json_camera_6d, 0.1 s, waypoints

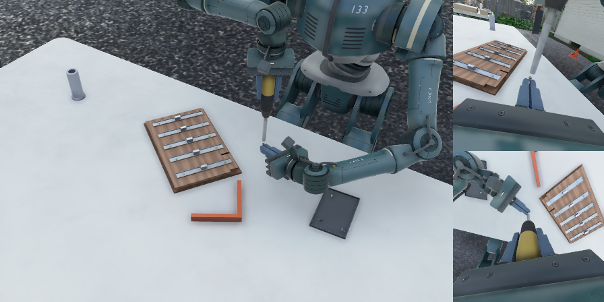R 106 -147 1147, 0 72 69, -100 -3 3, 33. L 111 -5 1265, -53 -36 77, 84 -37 40, 2. Base. Camera 1692, 1 -73 -68
{"right": {"position": [0.106, -0.147, 1.147], "rotation": [-0.039, 0.689, -0.723, -0.999, -0.029, 0.026], "gripper": 0.033}, "left": {"position": [0.111, -0.005, 1.265], "rotation": [-0.141, -0.858, -0.495, 0.836, -0.371, 0.404], "gripper": 0.002}, "base": [0.000, 0.000, 0.000]}

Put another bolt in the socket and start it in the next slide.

{"right": {"position": [0.106, -0.141, 1.150], "rotation": [-0.039, 0.689, -0.723, -0.999, -0.028, 0.026], "gripper": 0.000}, "left": {"position": [0.111, -0.005, 1.265], "rotation": [-0.141, -0.857, -0.496, 0.836, -0.371, 0.404], "gripper": 0.000}, "base": [0.000, 0.000, 0.000]}
